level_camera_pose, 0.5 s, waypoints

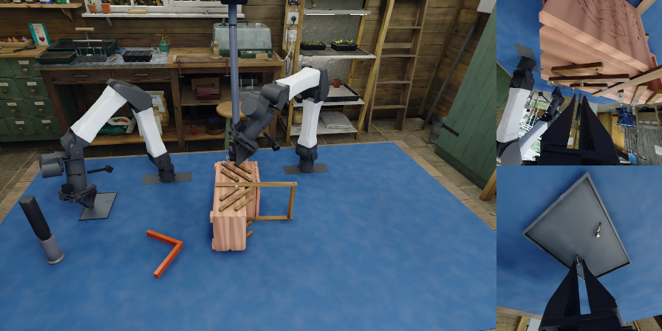R -552 728 822, -5 97 -24, 95 -2 -30, 12. L -21 545 848, -65 74 -18, 29 2 -96, 13. Camera 744, 1 55 83, 100 -2 0
R362682455495597476595498470012 L495636462435574482529502404013

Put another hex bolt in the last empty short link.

R361681455493597476595499470012
